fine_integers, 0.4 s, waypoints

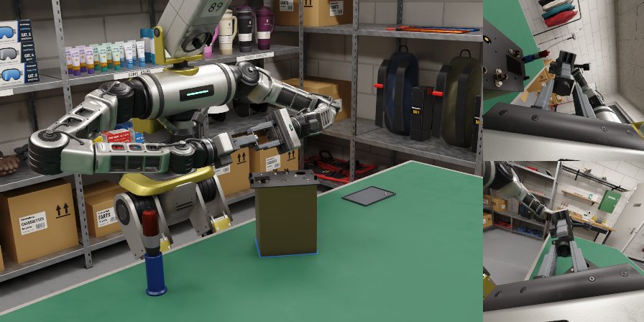R 331 -13 1031, 0 100 -1, 87 1 50, 25. L 333 17 1032, 1 -100 -1, -50 -1 87, 37. Base. Camera 1397 -947 1420, -73 62 -30, 66 75 -4
33056,-1321,103051,-9227,-15941,-15720,2522,33298,1686,103191,15381,-4084,4159,3733,0,0,0

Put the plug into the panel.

33663,-1570,102784,-9509,-17080,-15147,20,33375,8058,103091,16315,-7128,5799,3733,-7,1,0
